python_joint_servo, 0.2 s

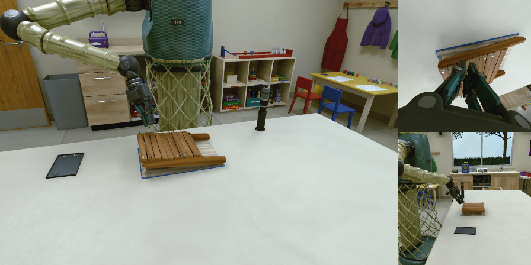R joints 66 58 79 131 37 53 100, 556 -122 118, 37 33 -87, 13 91 40, 6. Torso joints 802. Base. Camera 1463 4 517, -89 8 -45, 8 100 2
arm.servo_j([1.146, 1.007, 1.380, 2.282, 0.653, 0.933, 1.745])
arm.gripper.move(0.006)
torso.move(0.802)
base.move(0.000, 0.000, 0.000)

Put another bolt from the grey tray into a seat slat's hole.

arm.servo_j([1.176, 0.869, 1.321, 2.337, 0.518, 1.161, 1.711])
arm.gripper.move(0.000)
